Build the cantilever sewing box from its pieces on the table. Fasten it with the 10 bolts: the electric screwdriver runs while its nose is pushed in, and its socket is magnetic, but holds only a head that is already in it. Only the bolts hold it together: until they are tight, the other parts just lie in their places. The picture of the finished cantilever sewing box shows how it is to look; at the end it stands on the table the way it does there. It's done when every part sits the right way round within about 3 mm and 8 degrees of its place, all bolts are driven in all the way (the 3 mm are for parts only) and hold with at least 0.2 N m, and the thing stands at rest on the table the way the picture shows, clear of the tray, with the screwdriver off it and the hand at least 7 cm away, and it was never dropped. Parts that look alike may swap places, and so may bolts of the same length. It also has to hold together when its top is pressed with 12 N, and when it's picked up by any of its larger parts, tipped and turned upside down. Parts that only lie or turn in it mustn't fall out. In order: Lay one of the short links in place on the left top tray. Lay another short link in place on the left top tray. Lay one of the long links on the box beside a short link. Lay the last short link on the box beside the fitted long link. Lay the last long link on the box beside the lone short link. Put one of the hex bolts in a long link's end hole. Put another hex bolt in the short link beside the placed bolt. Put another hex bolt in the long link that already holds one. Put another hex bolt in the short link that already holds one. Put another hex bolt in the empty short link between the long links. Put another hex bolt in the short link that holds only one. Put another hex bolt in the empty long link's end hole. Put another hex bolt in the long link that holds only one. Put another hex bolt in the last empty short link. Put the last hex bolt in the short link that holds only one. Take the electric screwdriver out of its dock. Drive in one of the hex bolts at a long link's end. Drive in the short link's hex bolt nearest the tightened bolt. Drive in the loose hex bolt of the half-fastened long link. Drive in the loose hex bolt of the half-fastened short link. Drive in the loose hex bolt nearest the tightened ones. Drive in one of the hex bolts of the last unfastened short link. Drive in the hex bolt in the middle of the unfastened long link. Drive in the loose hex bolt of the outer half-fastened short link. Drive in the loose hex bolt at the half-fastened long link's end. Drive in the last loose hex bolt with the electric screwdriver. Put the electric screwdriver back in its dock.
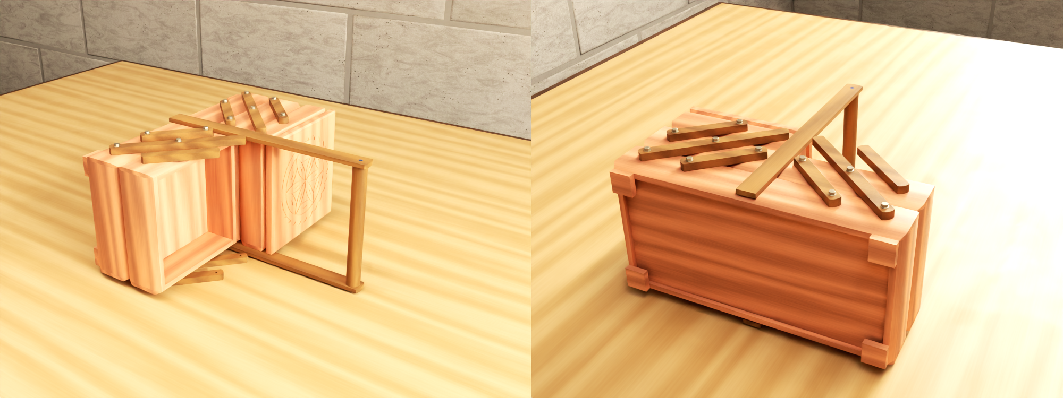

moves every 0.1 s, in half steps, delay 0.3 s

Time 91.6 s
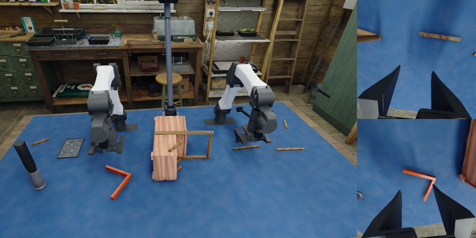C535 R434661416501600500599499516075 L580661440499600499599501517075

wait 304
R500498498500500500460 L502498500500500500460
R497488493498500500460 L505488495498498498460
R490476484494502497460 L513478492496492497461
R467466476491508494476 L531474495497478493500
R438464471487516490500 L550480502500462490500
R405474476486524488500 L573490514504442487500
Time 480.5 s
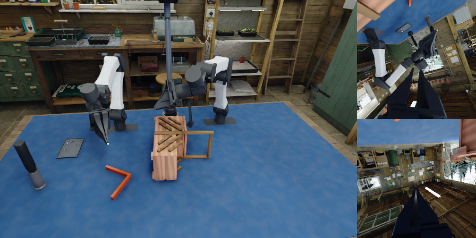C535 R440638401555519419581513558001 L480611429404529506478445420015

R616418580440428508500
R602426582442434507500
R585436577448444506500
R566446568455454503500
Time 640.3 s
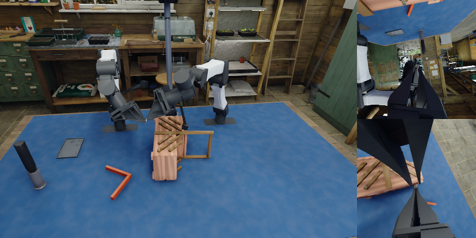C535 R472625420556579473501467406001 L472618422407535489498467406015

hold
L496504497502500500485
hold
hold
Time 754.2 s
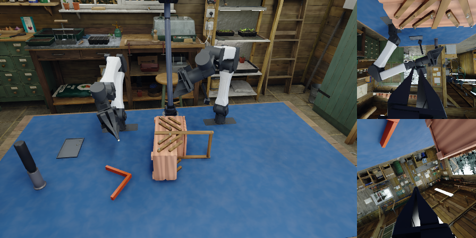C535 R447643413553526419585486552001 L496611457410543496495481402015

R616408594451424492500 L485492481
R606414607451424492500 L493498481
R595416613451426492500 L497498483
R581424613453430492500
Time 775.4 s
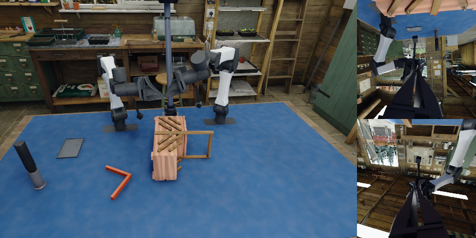C535 R489615450600491498505529596009 L488610454406534496496477403006

R489500502
R482502501 L499498496500498500500
R469506503 L509506495505494495500
R457510503498496500505 L519518497512488488500
R455514489502504500500 L520542501524480478500
R457516465506514503500 L517572507536470467500
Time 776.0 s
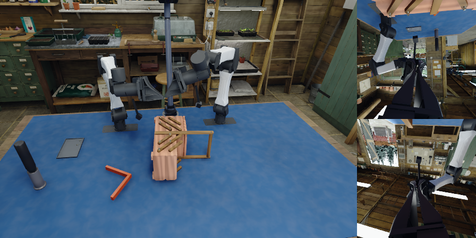C535 R487615450600491497506529595009 L488610454406534496496477403006

R456522438512528504497 L515596509544460457500
R450532413517540507500 L516612511545452449500
R434546396525552508500 L525618510544446442500
R417558387529560511500 L533618511538446441500
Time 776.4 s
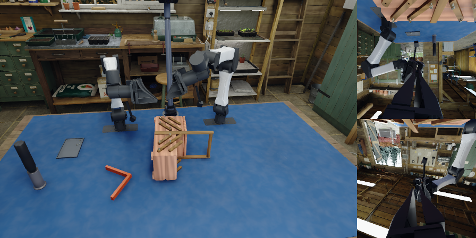C535 R481617446599491491511528595011 L489614455409542493501485401006

R399566388532566513500 L535604508528452452500
R386572394534566516500 L530588503518460464500
R376576404536568518500 L523566498
R368584417537566518500 L515546492
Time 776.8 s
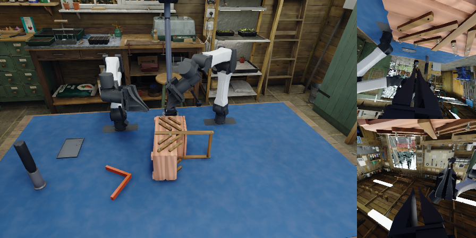C535 R471622432595496468532519593011 L489629457424564487518501402006

R363590433539564519500 L504528490
R361594448541564519500 L495514493
R357594468543562519500 L490508496
R355592484545560520500 L490504496
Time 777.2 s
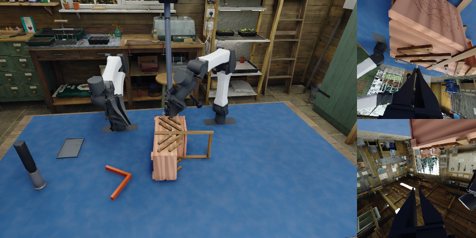C535 R453631417579509440560509580011 L493640458435574483531505405006

R351592504547560520500 L492500497
R353592520549558520500 L495498495
R353594541551556521500
R355592553556552519500
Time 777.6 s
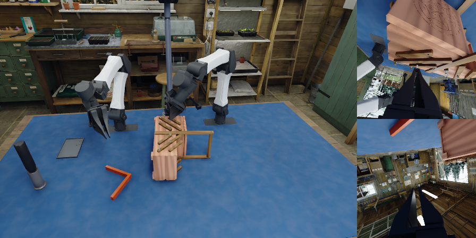C535 R433642411557527422581502559011 L492643458435574482532505405006

R361590570558550518500
R369588582560548516500
R378584599562546514500
R386582613563544512500
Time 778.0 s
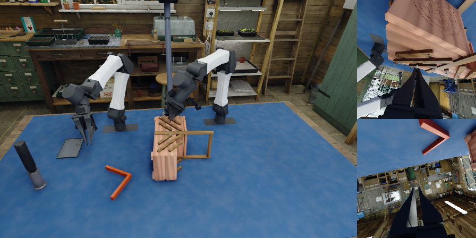C535 R414652413534545417593499537011 L492643458435574481532504405006

R398576629565542511500
R410570639568538507500
R424562652570536504500 L498496498498498502500
R435552661571534500500
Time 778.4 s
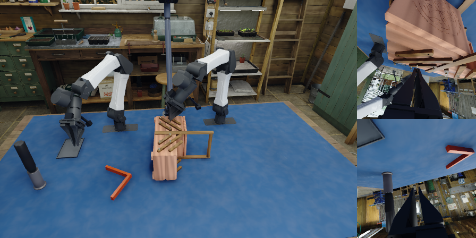C535 R392663426509569428599498510011 L492643458435574481532504405006

R452546664567528497500
R468544659564524494500
R480546633554516493500
R488550599541510495500
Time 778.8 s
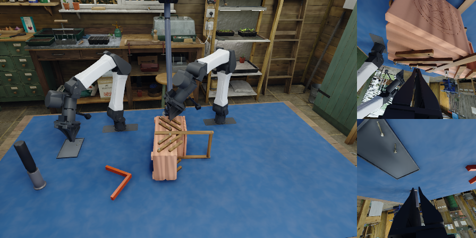C535 R380672444495587451599499489011 L492643458435574481532504405006

R493548564529504497500
R496540536
R493530515
R491522505
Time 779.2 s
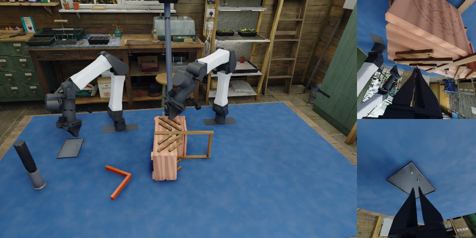C535 R376679462495596474598499478011 L492643458435574481532504405006

R488518502
R488514500499500504500
hold
hold
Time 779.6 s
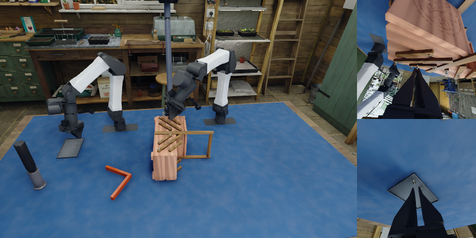C535 R376683466497598479597499478011 L492643458435574481532504405006

hold
hold
hold
hold
